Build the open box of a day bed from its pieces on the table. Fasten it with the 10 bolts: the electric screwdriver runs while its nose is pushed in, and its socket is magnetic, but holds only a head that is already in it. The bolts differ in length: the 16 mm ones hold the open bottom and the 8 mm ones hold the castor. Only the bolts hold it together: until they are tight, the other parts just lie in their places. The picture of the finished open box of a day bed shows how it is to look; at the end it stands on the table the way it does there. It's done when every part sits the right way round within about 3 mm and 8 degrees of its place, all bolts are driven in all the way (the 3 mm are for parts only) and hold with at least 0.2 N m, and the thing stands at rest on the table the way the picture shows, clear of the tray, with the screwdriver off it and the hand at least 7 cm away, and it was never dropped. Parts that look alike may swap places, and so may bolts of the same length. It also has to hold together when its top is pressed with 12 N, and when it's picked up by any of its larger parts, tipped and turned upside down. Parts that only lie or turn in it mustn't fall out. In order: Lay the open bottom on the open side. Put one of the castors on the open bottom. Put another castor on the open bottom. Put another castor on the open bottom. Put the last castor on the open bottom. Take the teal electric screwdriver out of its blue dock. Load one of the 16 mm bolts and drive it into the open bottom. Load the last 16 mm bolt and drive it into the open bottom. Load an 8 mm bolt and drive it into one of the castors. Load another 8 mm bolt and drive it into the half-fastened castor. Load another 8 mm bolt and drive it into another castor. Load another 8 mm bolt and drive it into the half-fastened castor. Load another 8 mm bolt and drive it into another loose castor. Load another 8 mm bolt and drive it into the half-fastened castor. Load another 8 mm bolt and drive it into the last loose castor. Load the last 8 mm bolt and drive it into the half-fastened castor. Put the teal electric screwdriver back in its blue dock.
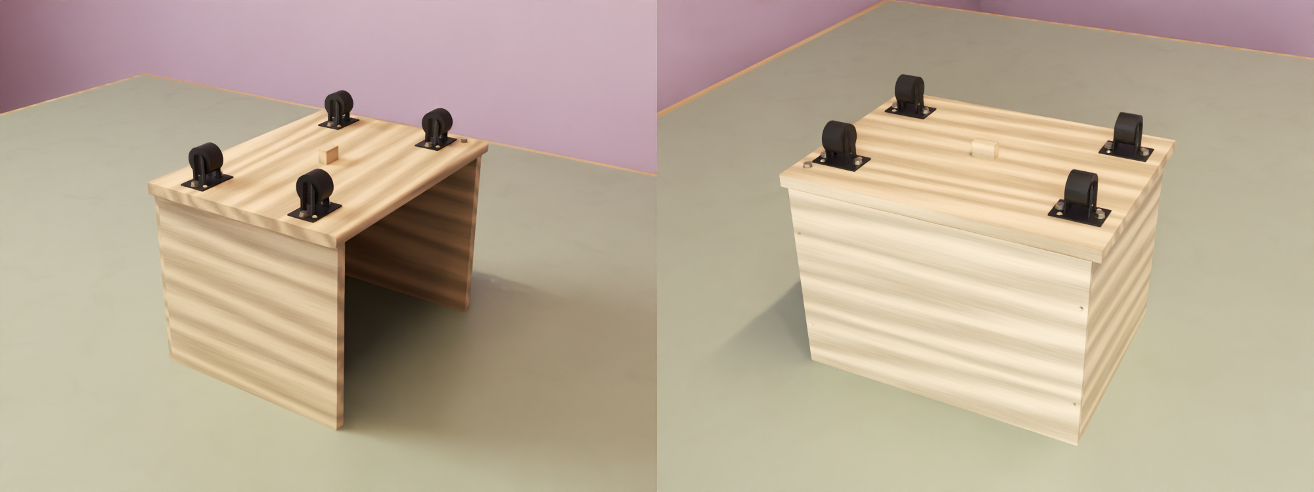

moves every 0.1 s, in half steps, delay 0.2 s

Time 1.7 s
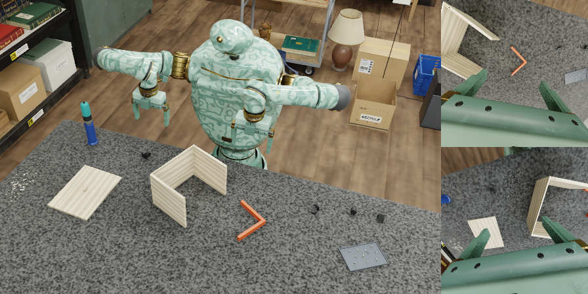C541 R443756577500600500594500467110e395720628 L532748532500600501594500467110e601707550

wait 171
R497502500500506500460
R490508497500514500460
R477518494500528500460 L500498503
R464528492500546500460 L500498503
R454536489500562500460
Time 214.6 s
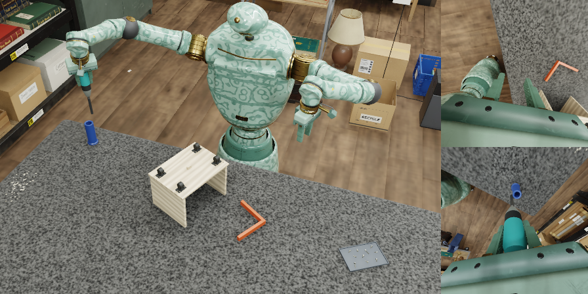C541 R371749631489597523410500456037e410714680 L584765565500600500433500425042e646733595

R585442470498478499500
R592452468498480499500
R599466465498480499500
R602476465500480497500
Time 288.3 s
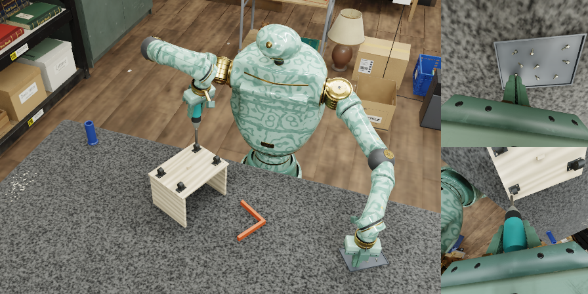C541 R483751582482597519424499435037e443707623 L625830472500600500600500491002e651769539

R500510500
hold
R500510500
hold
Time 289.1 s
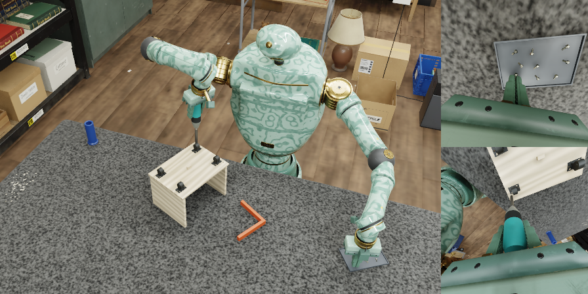C541 R483751582482597519424499435037e443707623 L625830472500600500600500491002e651769539

hold
hold
hold
hold
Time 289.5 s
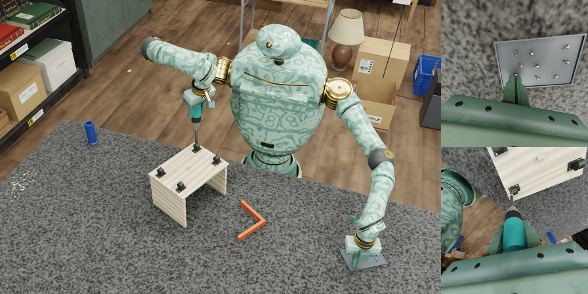C541 R483751582482597519424499435037e443707623 L625830472500600500600500491002e651769539

R497512500
hold
hold
hold
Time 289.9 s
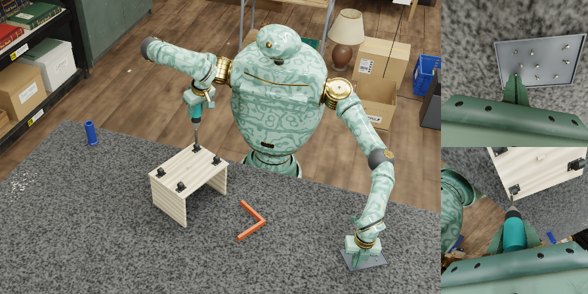C541 R483751582482597519424499435037e442707623 L625830472500600500600500491002e651769539

hold
hold
hold
hold
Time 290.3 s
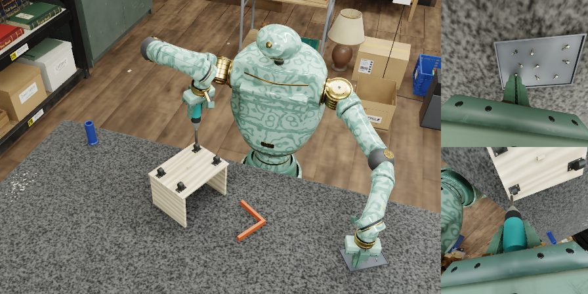C541 R483751582483597519424499435037e442707623 L625830472500600500600500491002e651769539

hold
hold
hold
R500510500
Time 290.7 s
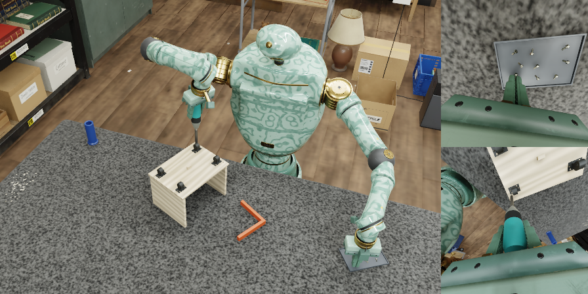C541 R483752582483597519424499435037e442707623 L625830472500600500600500491002e651769539

hold
hold
hold
hold
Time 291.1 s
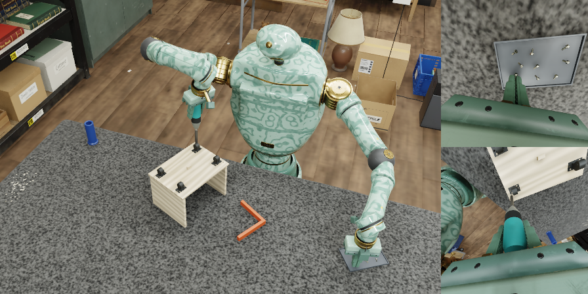C541 R483752582482597519424499435037e442707623 L625830472500600500600500491002e651769539

hold
hold
hold
hold
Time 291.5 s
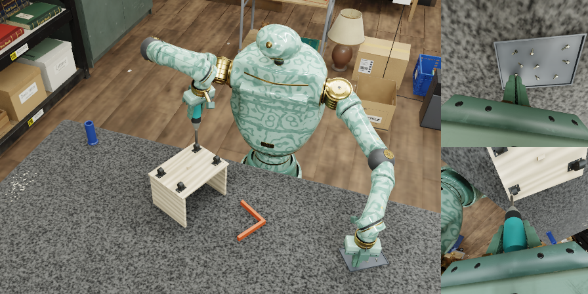C541 R483752582482597519424499435037e442707623 L625830472500600500600500491002e651769539

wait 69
L500498500
L500490500
L500476500
L500462500
L500452500
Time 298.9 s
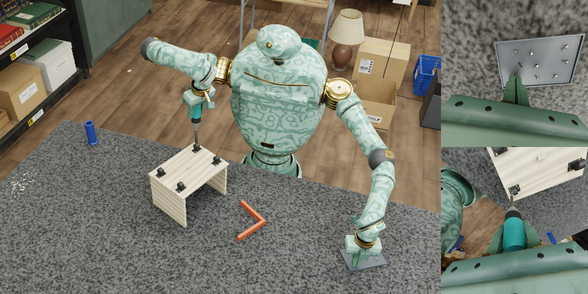C541 R483752582482597519424499435037e442707623 L625828472500600500600500491002e652768539

L500450500
L499456502
L500468500
L500480500
